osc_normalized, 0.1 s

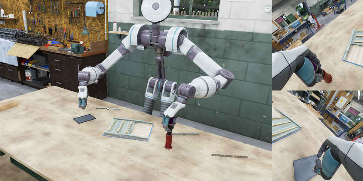R 711 -231 853, 0 0 -100, 87 50 0, 0, tips 24 44 133, 27 73 136, 8 54 93. L 679 478 902, -2 -1 -100, -98 21 2, 23, tips 21 -31 152, 33 -73 154, 9 -76 155. Base. Camera 1915 1054 1608, -78 -53 -33, -57 82 3

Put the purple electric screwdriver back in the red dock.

[0.000, 0.000, 0.000, 0.000, 0.000, 0.000, 0.99, 0.000, 0.000, 0.000, 0.000, 0.000, 0.000, 0.000, 0.000, 0.000, 0.009, -0.011, -0.002, 0.000, 0.000, 0.000, 0.86, 0.000, 0.000, 0.000, 0.000, 0.000, 0.000, 0.000, 0.000, 0.000, 0.000, 0.000, 0.000]
